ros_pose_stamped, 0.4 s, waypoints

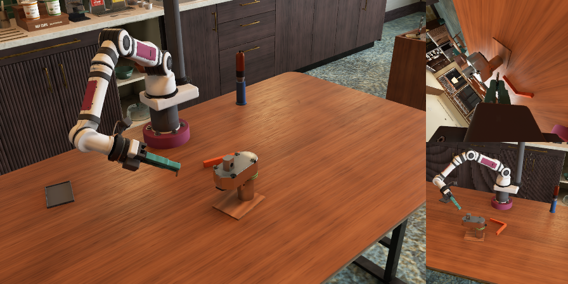R 383 -203 142, 36 78 -51, -73 -10 -67, 4. Camera 1208 -676 737, -70 52 -49, 61 79 -5
pose: {position: {x: 0.3825, y: -0.2028, z: 0.1418}, orientation: {x: -0.738, y: 0.459, z: 0.058, w: 0.491}}
gripper: {position: 0.0037}

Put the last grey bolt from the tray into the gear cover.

pose: {position: {x: 0.4352, y: -0.1678, z: 0.1618}, orientation: {x: -0.597, y: 0.541, z: 0.191, w: 0.560}}
gripper: {position: 0.0004}
